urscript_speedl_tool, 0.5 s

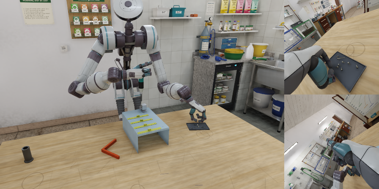R 54 325 1283, 80 -1 61, 61 1 -80, 0, tips 86 117 98, 32 54 88, 7 53 87. L 415 736 1282, 1 99 -11, -93 5 37, 0, tips 24 -45 134, 27 -72 136, 9 -54 92. Base. Camera 752, 0 37 93, 100 1 0

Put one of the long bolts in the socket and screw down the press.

speedl(in_tool([-0.016, 0.002, 0.001, 0.00, 0.00, 0.00]), a=5) # right
rq_move(255) # right
set_thumb([0.000, 0.000, 0.000]) # right
set_index([0.000, 0.000, 0.000]) # right
set_middle([0.000, 0.000, 0.000]) # right
speedl(in_tool([0.000, 0.000, 0.000, 0.00, 0.00, 0.00]), a=5) # left
rq_move(255) # left
set_thumb([0.000, 0.000, 0.000]) # left
set_index([0.000, 0.000, 0.000]) # left
set_middle([0.000, 0.000, 0.000]) # left
set_base([0.000, 0.000, 0.000])
